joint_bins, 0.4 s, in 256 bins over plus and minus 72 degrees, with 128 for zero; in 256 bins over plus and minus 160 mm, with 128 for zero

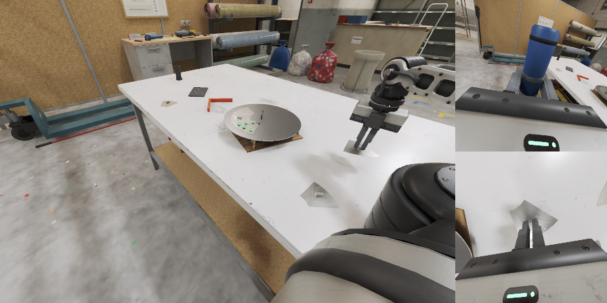R joints 83 116 -83 89 -87 91 53, 184 -648 82, 0 0 -100, -99 -16 0, 7. L joints 117 77 -119 133 -6 -36 -79, 507 213 267, 94 -34 -1, -34 -94 1, 34. Torso joints 275. Base. Head -40 38. Camera 106 -55 401, 60 -51 -62, -64 -77 0

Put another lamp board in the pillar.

126 116 144 128 127 141 134 0 130 128 128 128 131 128 126 0 125 128 128 128 128 128
